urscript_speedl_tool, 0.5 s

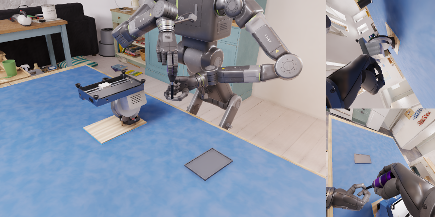R 36 361 951, 5 100 2, 2 2 -100, 28, tips 17 27 125, 24 70 125, 6 69 125, -10 43 56, -22 42 51. L 34 487 946, -41 21 -89, 91 0 -42, 0, tips 18 -40 106, 19 -53 107, 7 -44 67, -10 -42 59, -21 -41 54. Base. Camera 621, 0 49 87, 100 0 0

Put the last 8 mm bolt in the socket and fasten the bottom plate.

speedl(in_tool([0.001, 0.000, 0.000, 0.00, 0.00, 0.00]), a=5) # right
rq_move(222) # right
set_thumb([0.000, 0.000, 0.000]) # right
set_index([0.000, 0.000, 0.000]) # right
set_middle([0.000, 0.000, 0.000]) # right
set_ring([0.000, 0.000, 0.000]) # right
set_little([0.000, 0.000, 0.000]) # right
speedl(in_tool([0.004, 0.000, 0.001, 0.00, 0.00, 0.00]), a=5) # left
rq_move(253) # left
set_thumb([0.000, 0.000, 0.000]) # left
set_index([0.000, 0.000, 0.000]) # left
set_middle([0.000, 0.000, 0.000]) # left
set_ring([0.000, 0.000, 0.000]) # left
set_little([0.000, 0.000, 0.000]) # left
set_base([0.000, 0.000, 0.000])
